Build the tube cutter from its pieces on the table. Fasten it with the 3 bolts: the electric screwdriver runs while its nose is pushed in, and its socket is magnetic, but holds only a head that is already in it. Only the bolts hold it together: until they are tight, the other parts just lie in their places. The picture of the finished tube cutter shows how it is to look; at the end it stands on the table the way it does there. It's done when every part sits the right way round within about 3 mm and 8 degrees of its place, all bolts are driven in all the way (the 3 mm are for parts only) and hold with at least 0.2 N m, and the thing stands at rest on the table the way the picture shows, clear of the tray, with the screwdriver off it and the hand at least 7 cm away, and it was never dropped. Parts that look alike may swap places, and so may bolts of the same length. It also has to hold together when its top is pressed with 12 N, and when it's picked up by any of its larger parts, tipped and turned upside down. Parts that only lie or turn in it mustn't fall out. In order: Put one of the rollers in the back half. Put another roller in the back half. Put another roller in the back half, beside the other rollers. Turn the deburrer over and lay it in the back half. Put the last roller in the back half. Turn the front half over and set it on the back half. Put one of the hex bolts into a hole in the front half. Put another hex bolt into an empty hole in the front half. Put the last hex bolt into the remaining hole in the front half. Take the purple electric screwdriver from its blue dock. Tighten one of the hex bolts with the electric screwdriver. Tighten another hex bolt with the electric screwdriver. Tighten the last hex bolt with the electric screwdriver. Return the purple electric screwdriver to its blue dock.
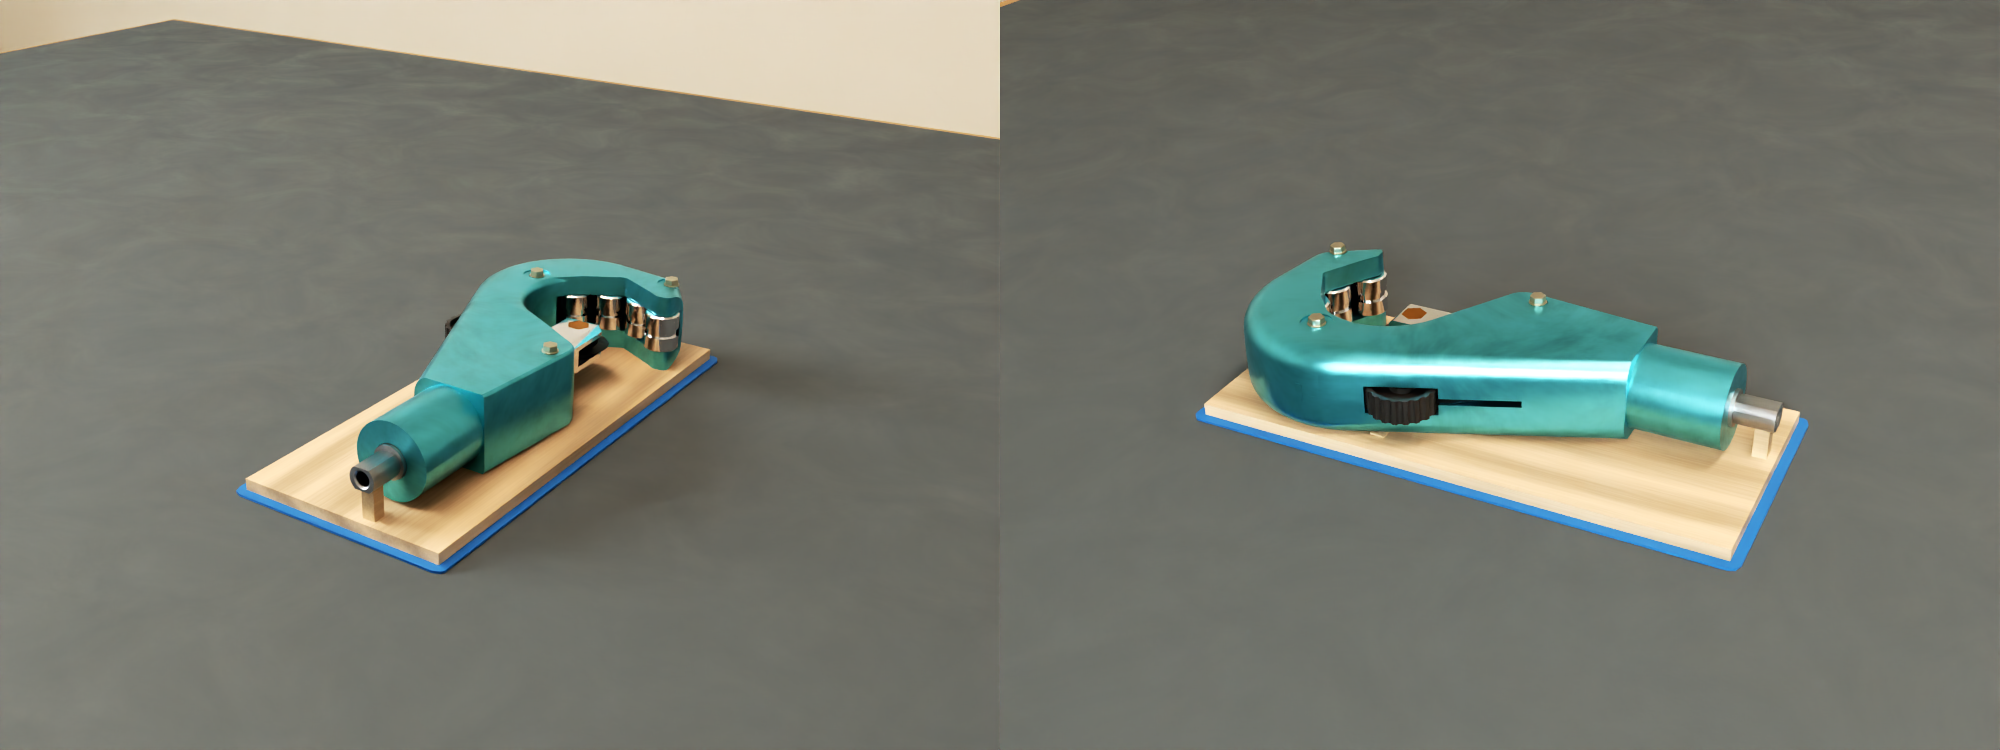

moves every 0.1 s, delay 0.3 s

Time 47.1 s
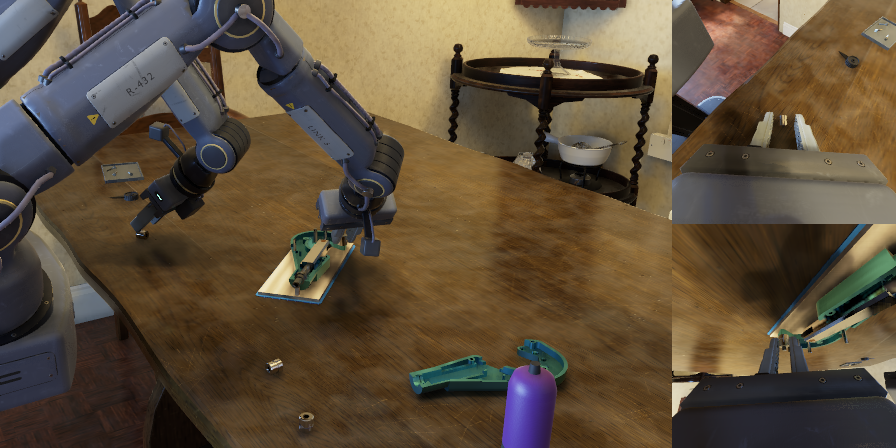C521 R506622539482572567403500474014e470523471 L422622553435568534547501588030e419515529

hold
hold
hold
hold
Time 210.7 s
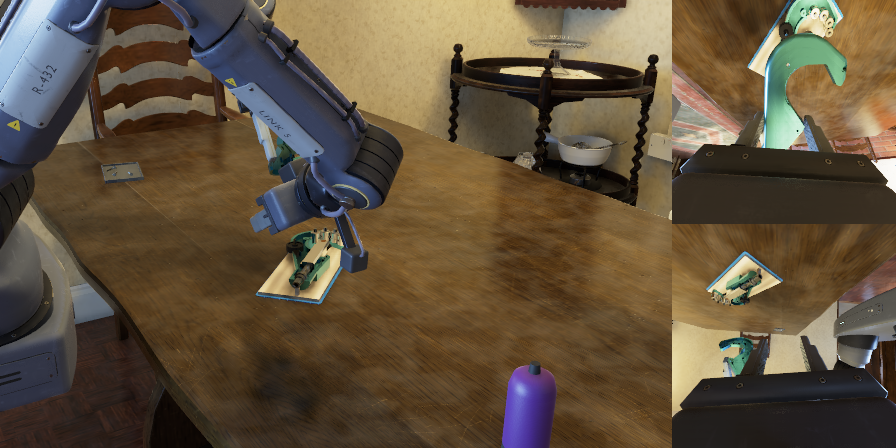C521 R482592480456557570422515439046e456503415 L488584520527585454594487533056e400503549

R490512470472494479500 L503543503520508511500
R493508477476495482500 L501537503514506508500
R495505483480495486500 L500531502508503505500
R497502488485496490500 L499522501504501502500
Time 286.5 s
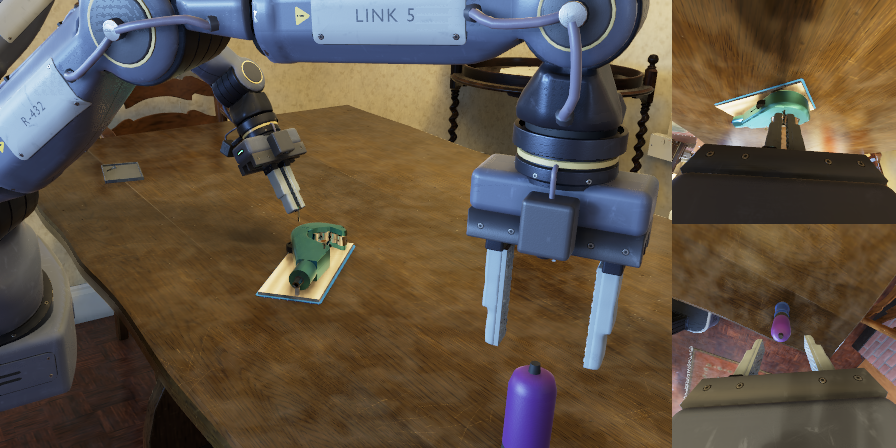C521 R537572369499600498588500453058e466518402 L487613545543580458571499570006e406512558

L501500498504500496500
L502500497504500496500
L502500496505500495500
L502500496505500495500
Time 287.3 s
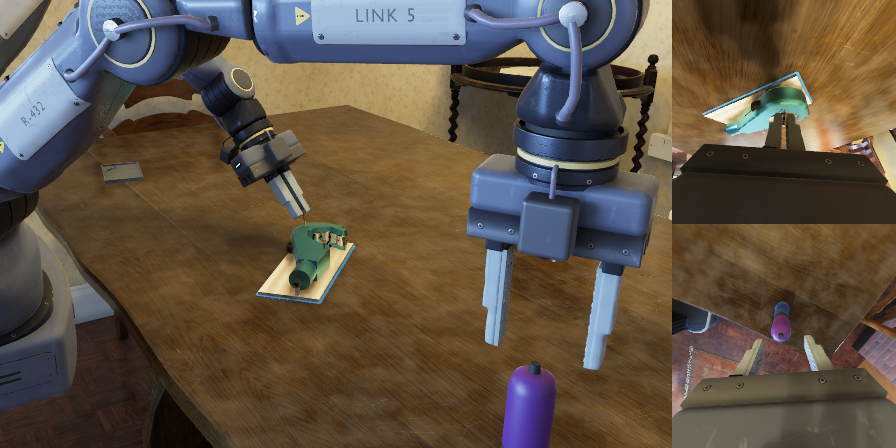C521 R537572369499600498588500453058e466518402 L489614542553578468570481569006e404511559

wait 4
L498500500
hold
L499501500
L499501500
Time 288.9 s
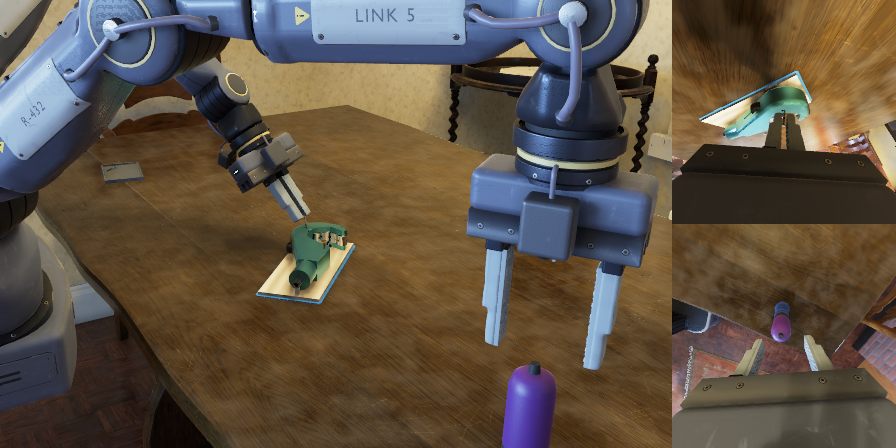C521 R537572369499600498588500453058e466518402 L490615541556577470569477569006e404511560

L497500498499500501500
L497501499497500502500
L498500500496500504500
L498500500495501506500
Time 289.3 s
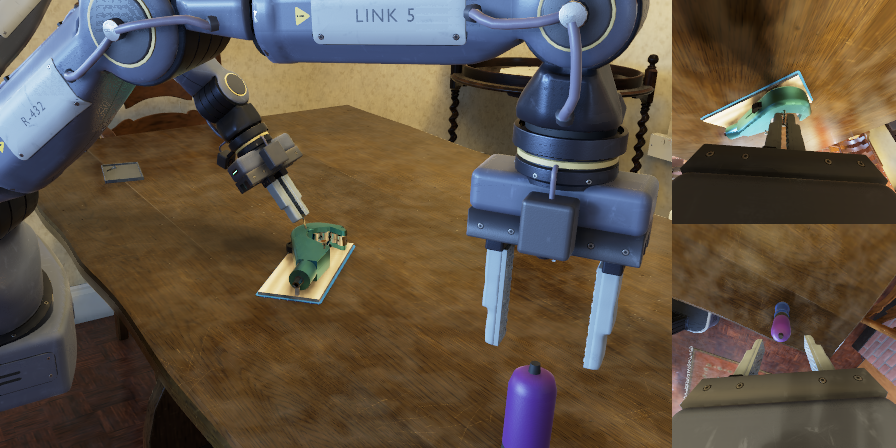C521 R537572369499600498588500453058e466518402 L489615541555578470569477569006e404511560

L499500501493500508500
L500501501492500508500
L500501502492500508500
L501501502492500508500
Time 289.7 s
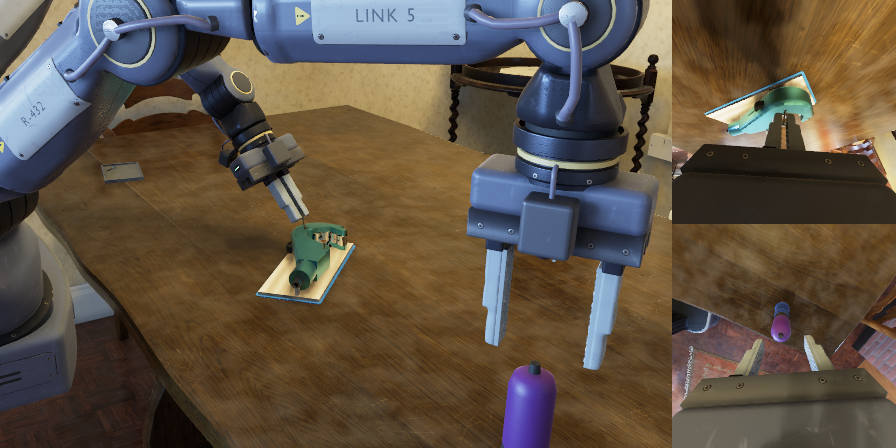C521 R537572369499600498588500453058e466518402 L489615541549579464571488570006e406512557

L501500502492500508500
L500500501495500506500
hold
hold
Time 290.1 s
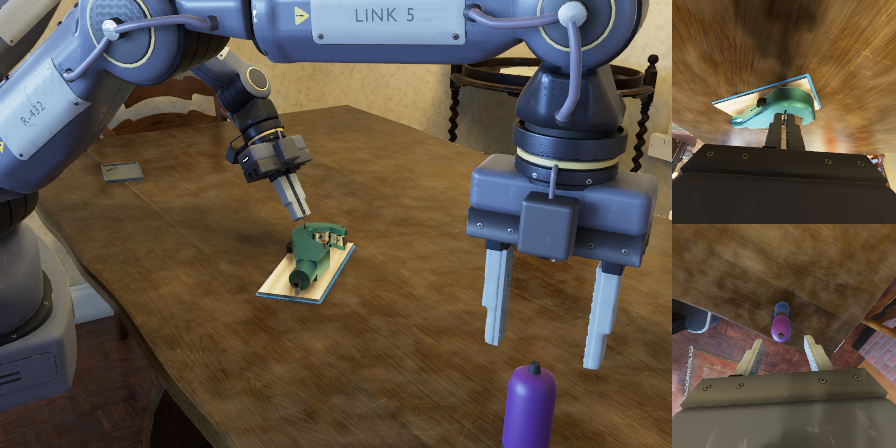C521 R537572369499600498588500453058e466518402 L489615541541579455571503570006e409514557

hold
L499499500499500500500
hold
hold
hold
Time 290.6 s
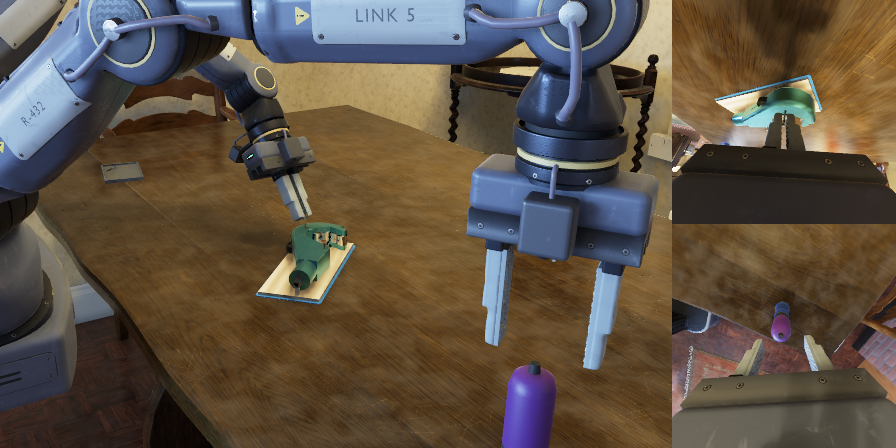C521 R537572369499600498588500453058e466518402 L490615541538580453571508570006e411516556

L499500501
L498503501
L498504500
L499505500
L499504500
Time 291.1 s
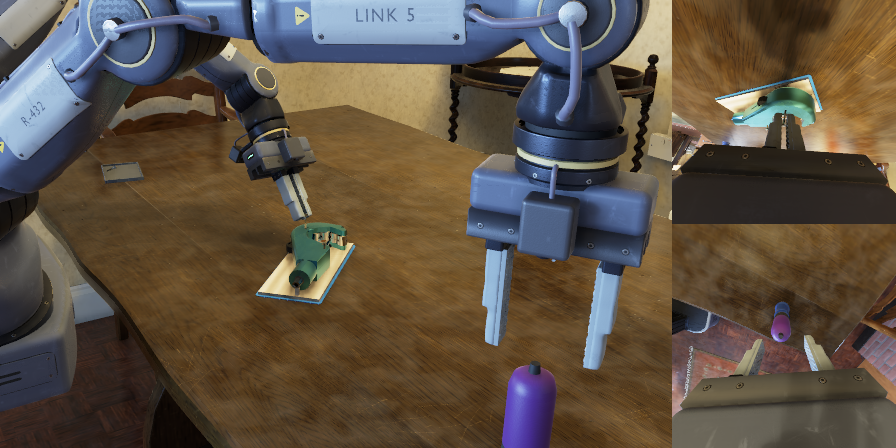C521 R537572369499600498588500453058e466518402 L490615541538579452571508570006e411516556

hold
hold
hold
hold
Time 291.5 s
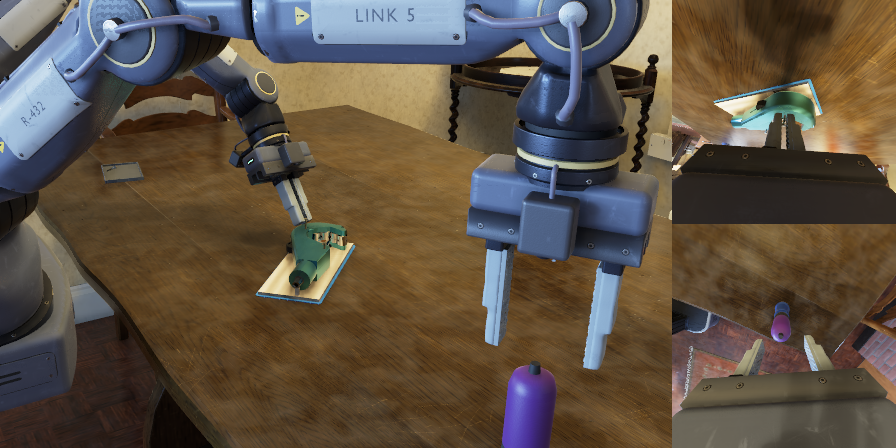C521 R537572369499600498588500453058e466518402 L490618541538579452571508570006e411517557

hold
L499499500500500500514
L499499500500500500507
hold
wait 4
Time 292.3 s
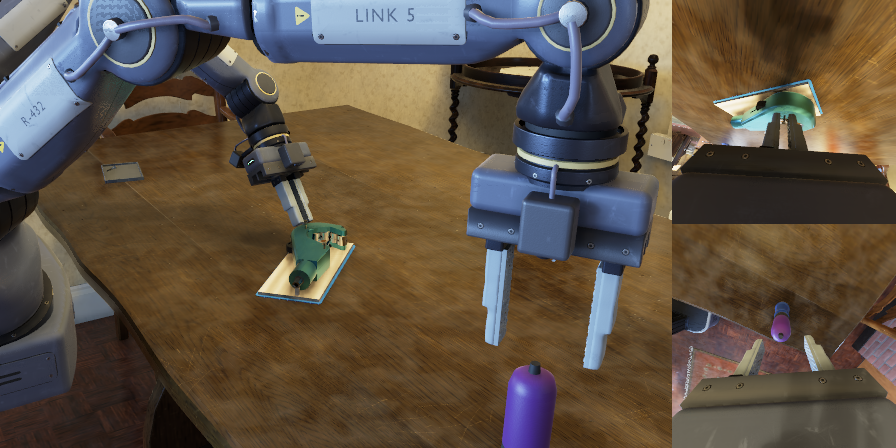C521 R537572369499600498588500453058e466518402 L490618541538579452571508570020e412517557

hold
hold
hold
hold
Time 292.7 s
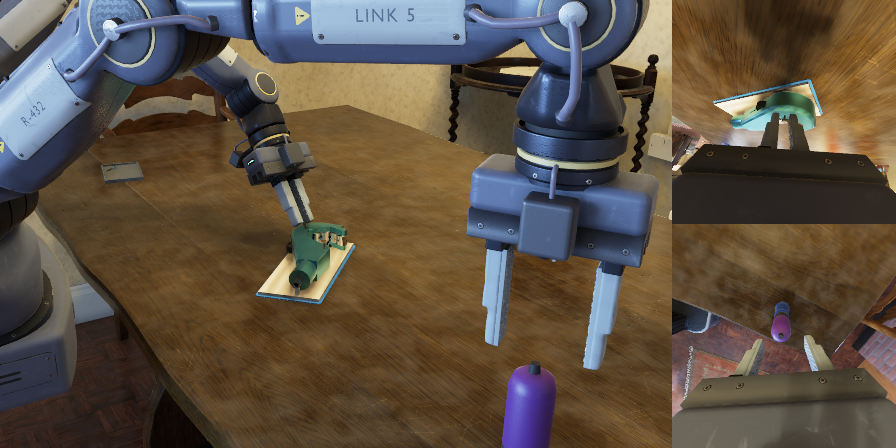C521 R537572369499600498588500453058e466518402 L490618541538579452571508570013e412517557

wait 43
L498495501
L498489501
L495480503499497503500
L490472506497494507500
L481471516496490511500
L471477526495487514500
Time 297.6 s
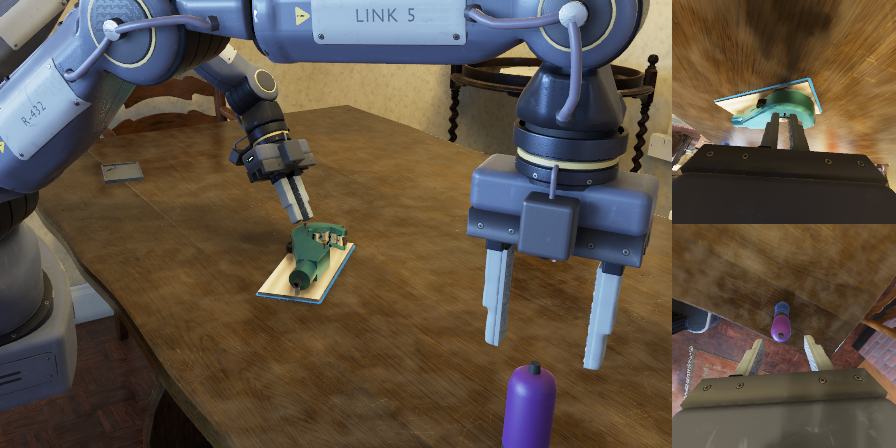C521 R537572369499600498588500453058e466518402 L490616541538579452571508570013e411516557

L464483534495485516500
L462488537495486516500
L461492538495486515500
L459493539496486515500
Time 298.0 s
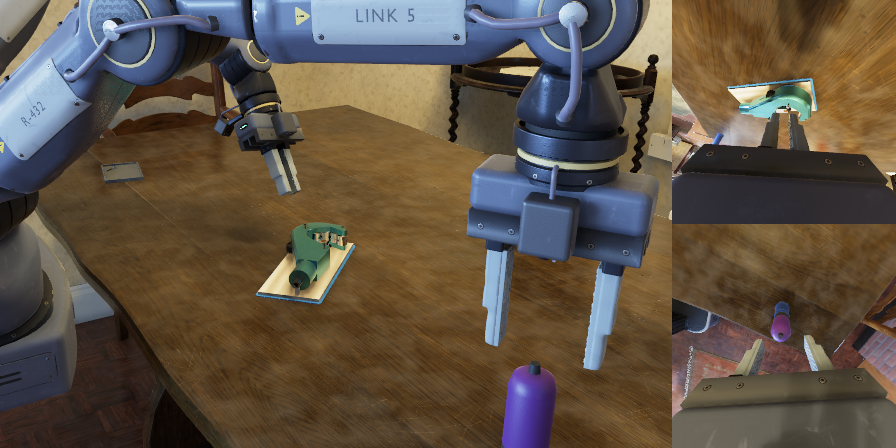C521 R537572369499600498588500453058e466518402 L483605548532582453559521578013e405509554

L459495539497487515500
L459496540497487514500
L460498540497487514500
L461498539498487514500
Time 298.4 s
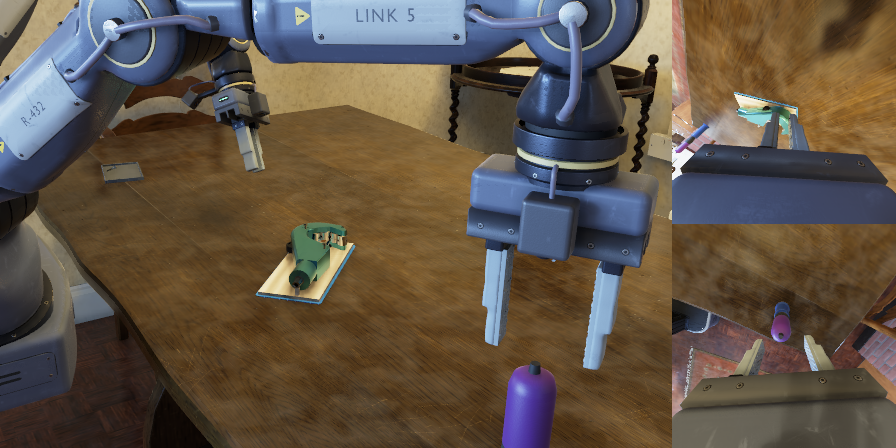C521 R537572369499600498588500453058e466518402 L467601563524585453535538586013e399506557

L461499538498487514500
L461500537499487514500
L461501537499487514500
L459502539499487514500
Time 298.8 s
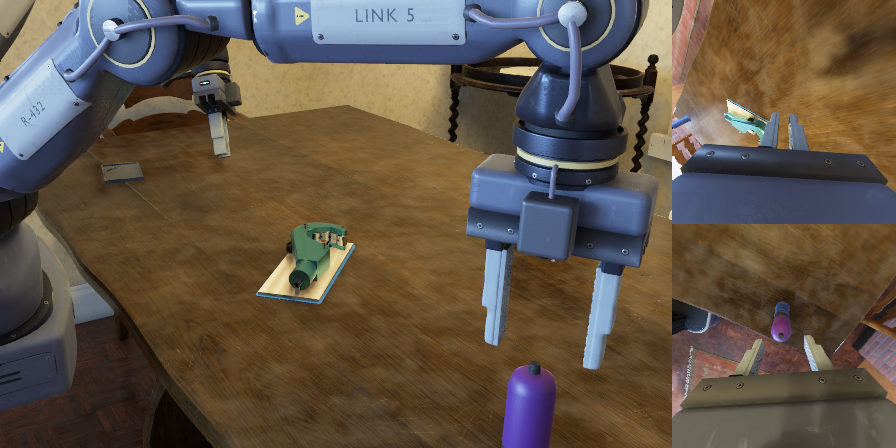C521 R537572369499600498588500453058e466518402 L451600579515587453511546588013e396506561

L458503539500487513500
L458505538500487513500
L458506539500487514500
L460506538501487514500
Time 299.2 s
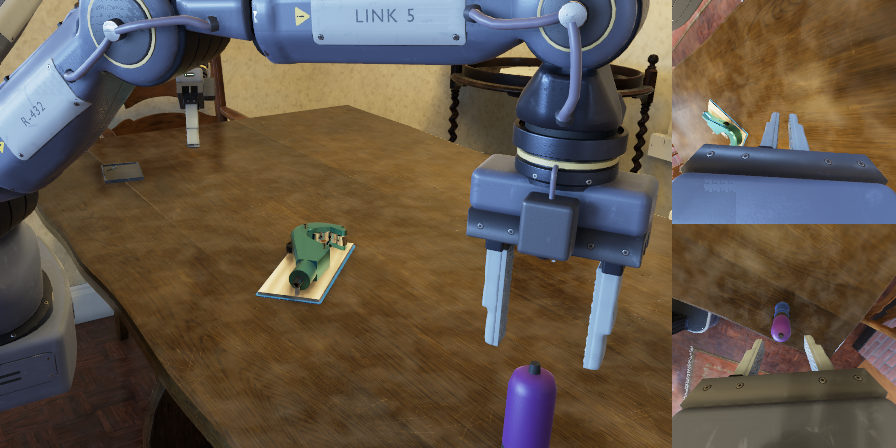C521 R537572369499600498588500453058e466518402 L435600596506589454484546587013e395509566

L461505537502487513500
L459505538502486513500
L460507538502486514500
L461508538502486514500
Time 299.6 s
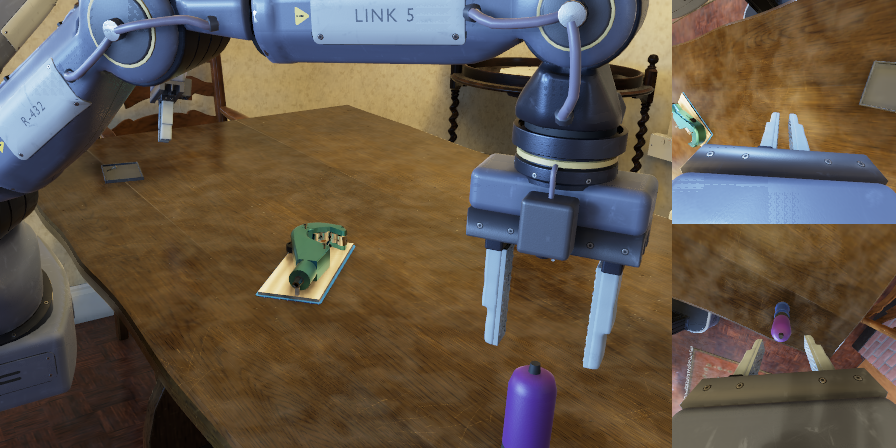C521 R537572369499600498588500453058e466518402 L419602612497589455460541582013e395515573

L461510537503486514500
L459513538503486515500
L464517534503487514500
L468520530504487514500
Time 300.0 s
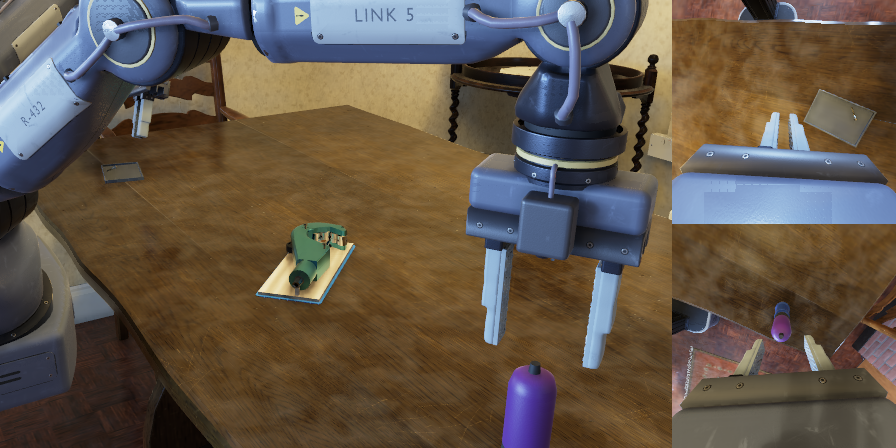C521 R537572369499600498588500453058e466518402 L401605630488589456434526571013e393529585

L476521520504488511500
L484522512503490509500
L492518506502494506500
L497514502
